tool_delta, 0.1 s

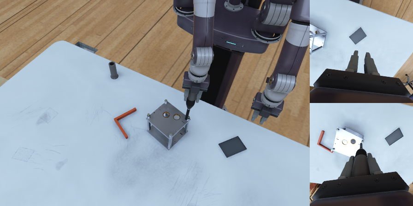R 148 797 594, -4 100 -5, 99 4 -16, 38. L 402 813 502, 0 100 0, 90 0 -43, 22. Base. Camera 1863, 0 81 58, 100 0 0

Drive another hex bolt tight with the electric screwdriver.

R502503505496502500462 L500500500500500500500 B500500500
